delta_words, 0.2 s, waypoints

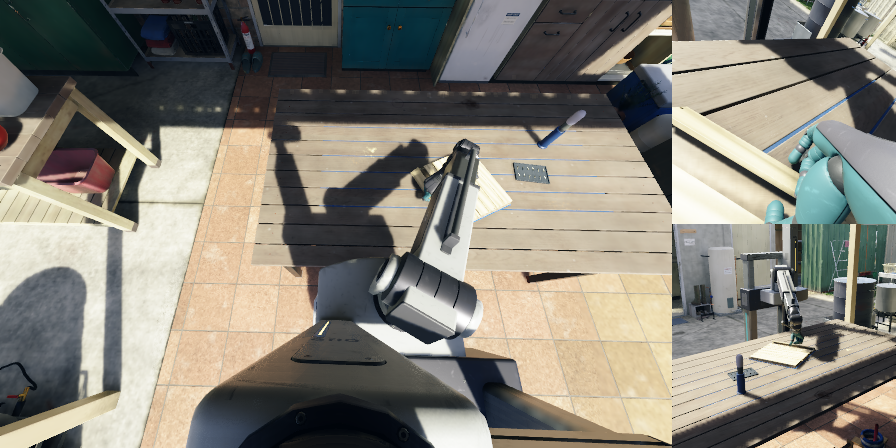R 431 873 463, 27 96 -11, -89 21 -40, 25, tips 16 18 107, 16 79 105, 6 36 86, -8 31 77, -18 32 67. Base. Camera 884, 0 93 36, 100 0 0

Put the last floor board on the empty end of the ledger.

R left 4 down 3 near 3 tipnear 2 tipleft 4 close 1t500499500i500500500m500500500r500501501l500500503 B500500500
